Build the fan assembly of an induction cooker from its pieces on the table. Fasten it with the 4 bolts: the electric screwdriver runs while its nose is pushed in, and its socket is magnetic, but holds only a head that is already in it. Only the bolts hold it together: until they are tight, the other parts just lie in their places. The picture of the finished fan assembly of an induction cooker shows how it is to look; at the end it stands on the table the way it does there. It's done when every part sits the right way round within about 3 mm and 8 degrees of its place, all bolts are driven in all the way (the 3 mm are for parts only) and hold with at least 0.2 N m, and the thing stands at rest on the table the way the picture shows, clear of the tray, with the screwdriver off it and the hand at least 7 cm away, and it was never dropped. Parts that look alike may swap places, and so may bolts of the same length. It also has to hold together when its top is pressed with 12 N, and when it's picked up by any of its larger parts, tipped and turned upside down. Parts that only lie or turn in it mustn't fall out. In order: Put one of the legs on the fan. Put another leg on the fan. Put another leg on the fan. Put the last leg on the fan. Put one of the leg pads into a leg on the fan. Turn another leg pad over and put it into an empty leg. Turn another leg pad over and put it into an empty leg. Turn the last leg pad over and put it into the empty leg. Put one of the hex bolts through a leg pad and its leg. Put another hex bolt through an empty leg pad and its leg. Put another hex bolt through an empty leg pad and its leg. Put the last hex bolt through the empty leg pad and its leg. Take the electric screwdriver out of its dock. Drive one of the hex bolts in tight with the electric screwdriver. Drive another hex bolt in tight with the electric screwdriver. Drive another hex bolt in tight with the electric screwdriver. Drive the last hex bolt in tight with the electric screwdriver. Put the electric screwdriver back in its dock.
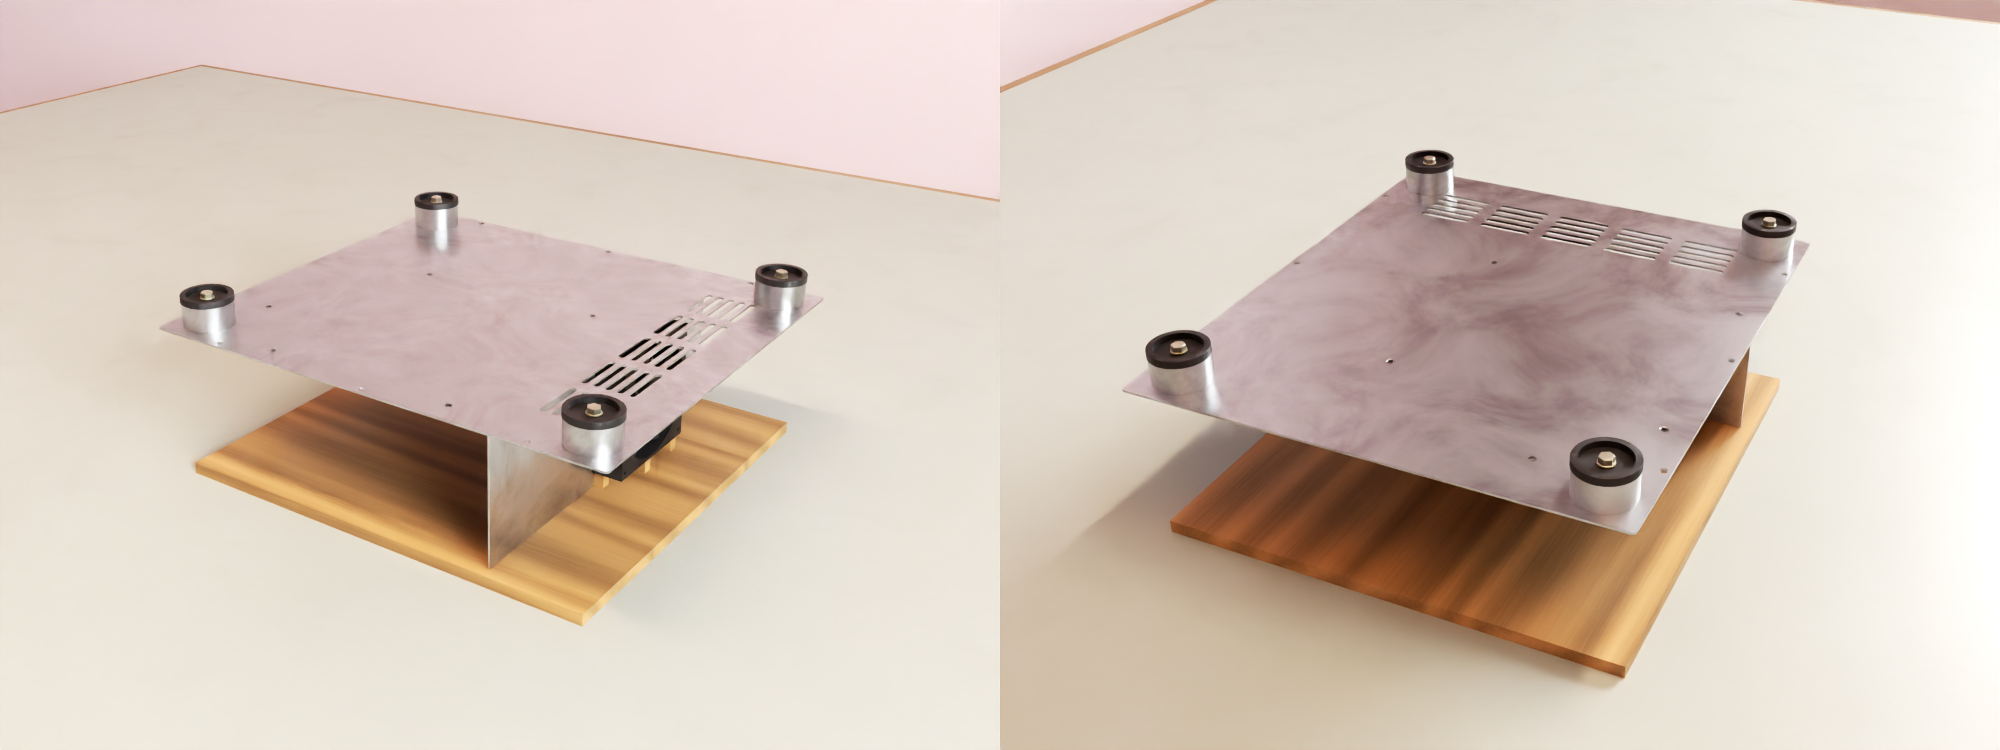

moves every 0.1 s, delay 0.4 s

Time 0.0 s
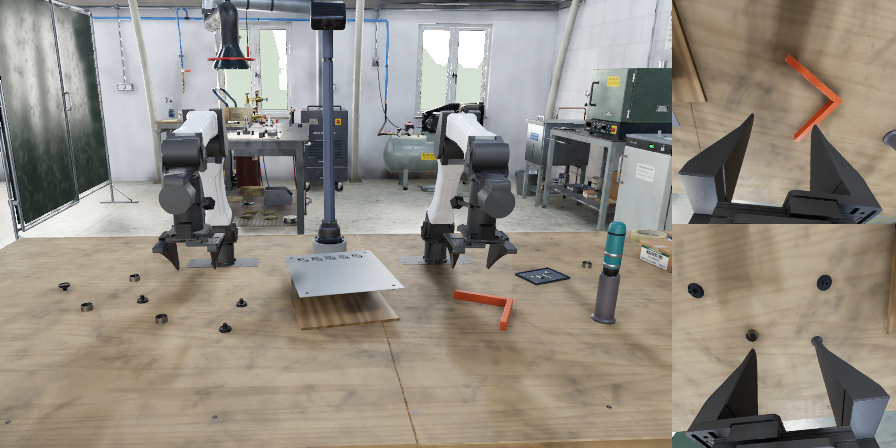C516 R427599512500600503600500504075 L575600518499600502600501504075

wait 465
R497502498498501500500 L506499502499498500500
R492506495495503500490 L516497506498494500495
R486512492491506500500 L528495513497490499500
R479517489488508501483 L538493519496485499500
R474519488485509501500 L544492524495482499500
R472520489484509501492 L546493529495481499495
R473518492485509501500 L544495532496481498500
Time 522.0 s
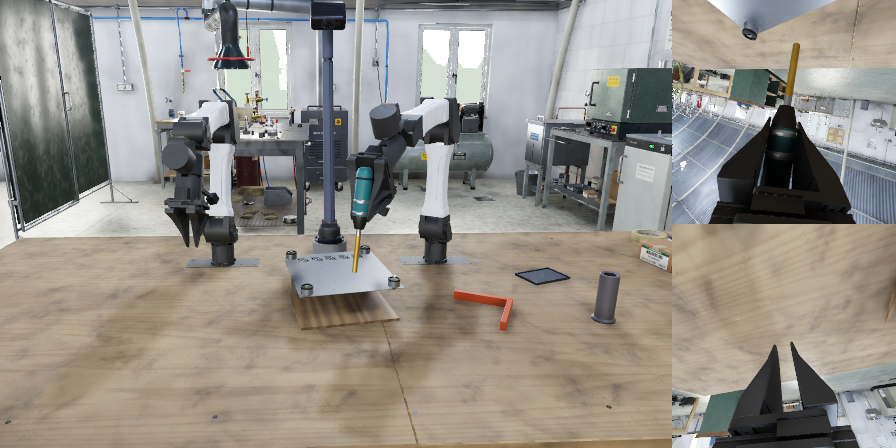C516 R419595533499595468600499492018 L518566501459549423589503454033

L508487496
L502487493
L499485492
L499481492
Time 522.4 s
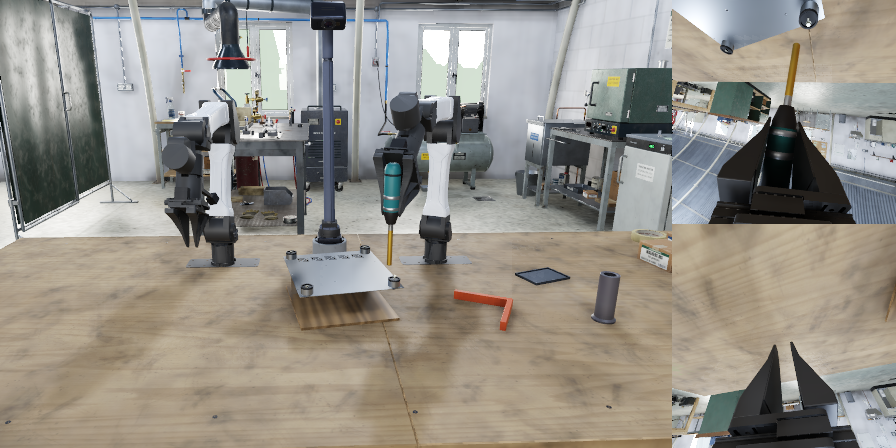C516 R419595533499595468600499492018 L530566505468559426592502462033

hold
hold
hold
hold
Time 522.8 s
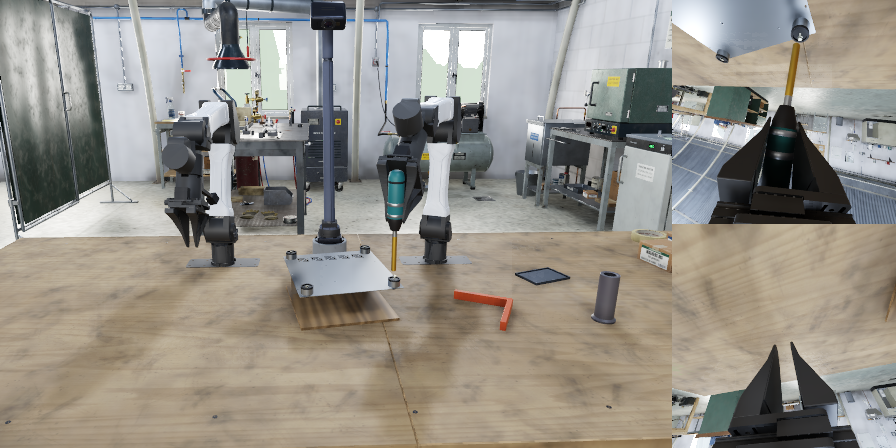C516 R419595533499595468600499492018 L531570505469561427593502463033

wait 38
L498476491
L498479490490501503500
L498481490490501502500
L497481490491501501500
L497481490
hold
L497482490
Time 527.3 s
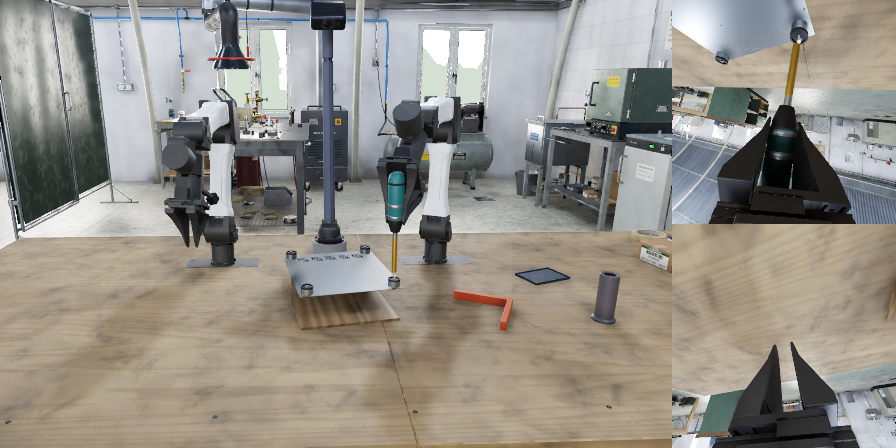C516 R419595533499595468600499492018 L531571505469561427592501462033

L497483490
L497484490
hold
L497483490
L497483490
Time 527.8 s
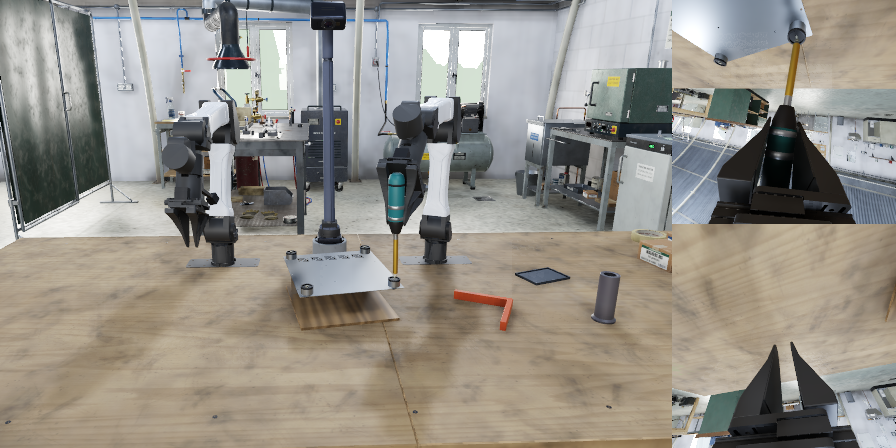C516 R419595533499595468600499492018 L531571505469561427592500462033

hold
L497483492493499504500
hold
L496483493493499504500
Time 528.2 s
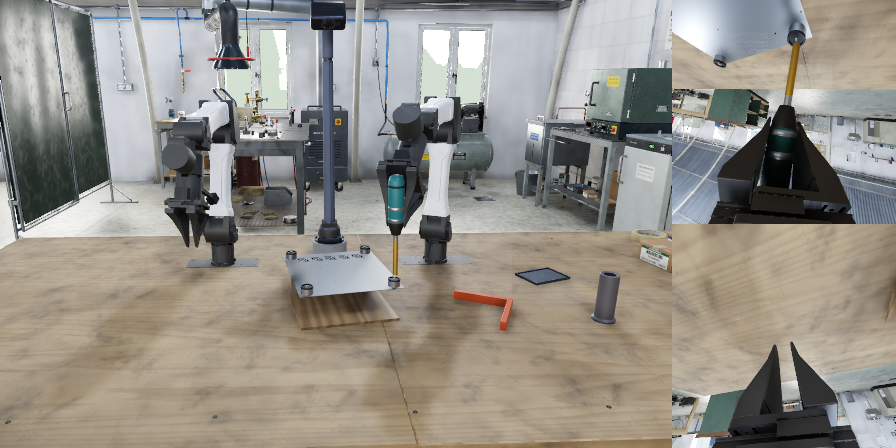C516 R419595533499595468600499492018 L531572505469561427592500462033

hold
L498482492
hold
hold
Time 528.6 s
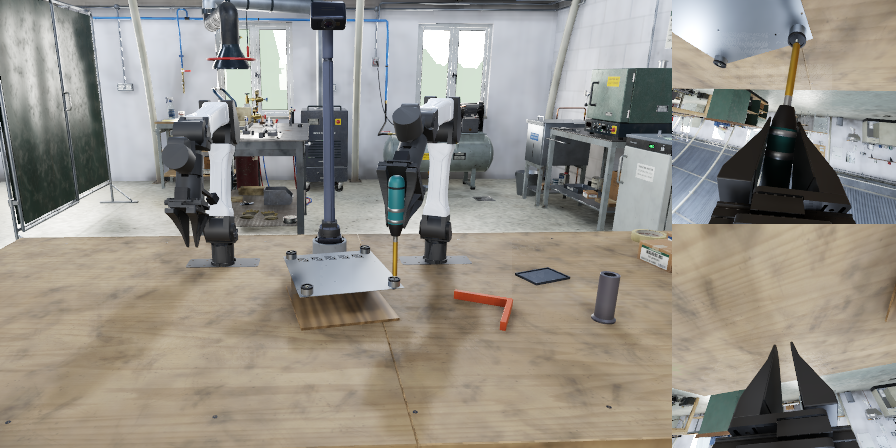C516 R419595533499595468600499492018 L531572505469561427593501462033

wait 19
L497484492
L497486492494499503500
L497487492
L497487492494499503500
hold
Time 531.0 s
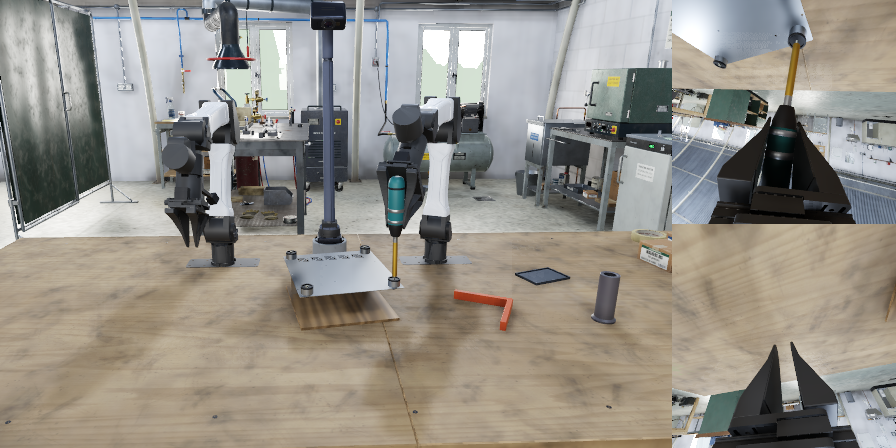C516 R419595533499595468600499492018 L531572505470561427593501462033

hold
hold
hold
hold
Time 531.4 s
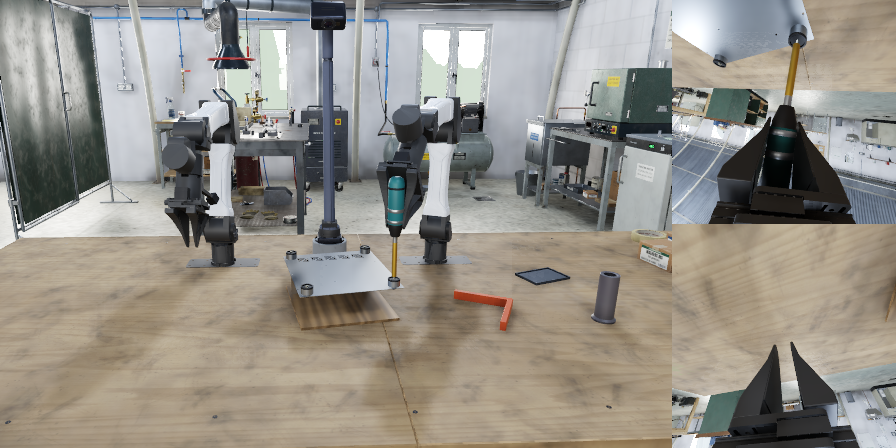C516 R419595533499595468600499492018 L531572505469561427593502463033

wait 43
L498488494
L498491495496500502500
L499498499499500500500
L500507503502500499500
L505522510508500497500
L508539518514500494500
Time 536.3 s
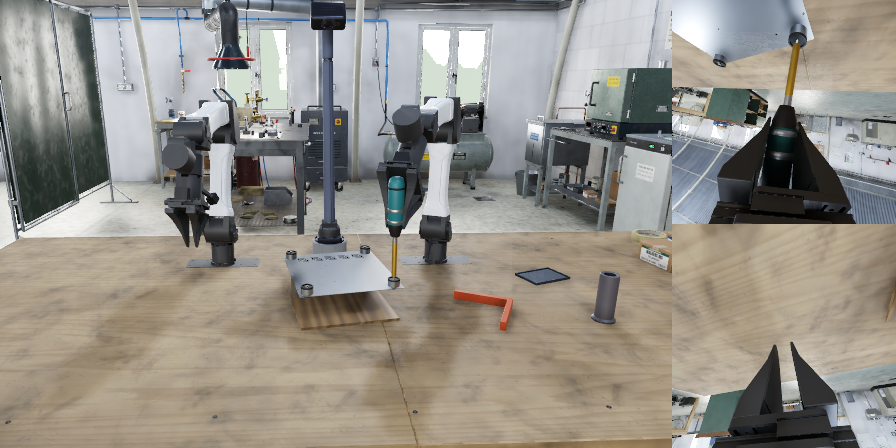C516 R419595533499595468600499492018 L531572505469561427593502463033

L510552527520500492500
L515562534525500490500
L516566538527500488500
L516568541529500488500
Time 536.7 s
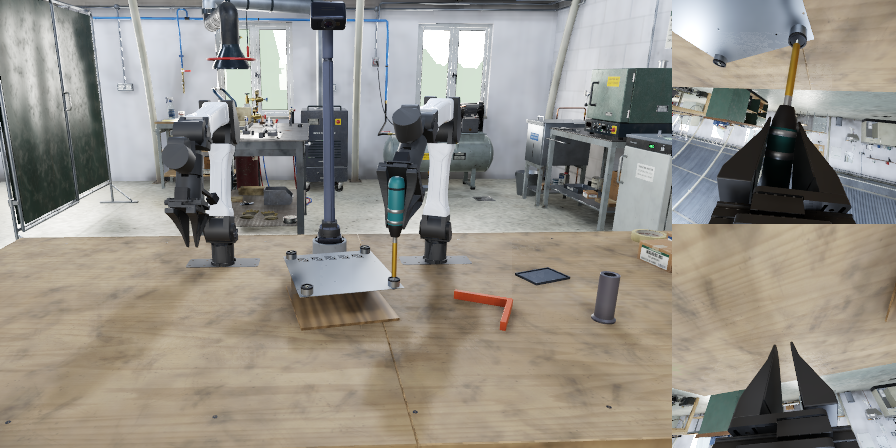C516 R419595533499595468600499492018 L531573505470561427593502463033

L518569541
L517568541529500488500
hold
L517568540
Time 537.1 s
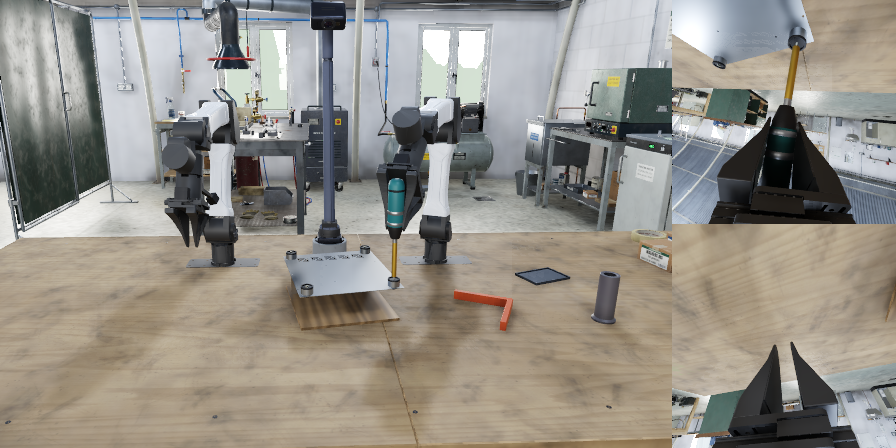C516 R419595533499595468600499492018 L531574505470562428593502462033

hold
hold
hold
hold
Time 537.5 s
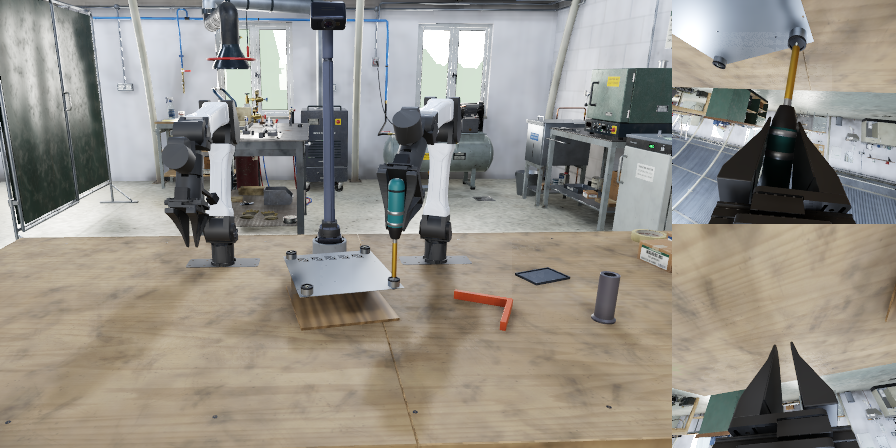C516 R419595533499595468600499492018 L531575506470562427593502463033

L517568541
hold
hold
L518568541
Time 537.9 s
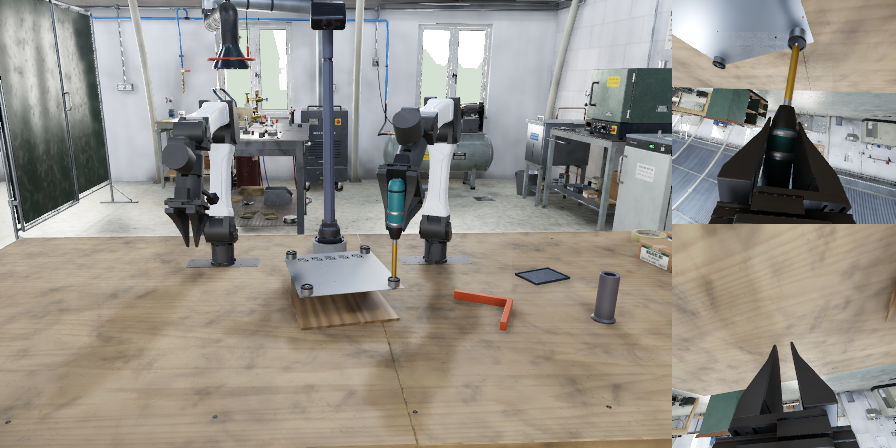C516 R419595533499595468600499492018 L531575506470562427593502463033

hold
L517569541
hold
hold
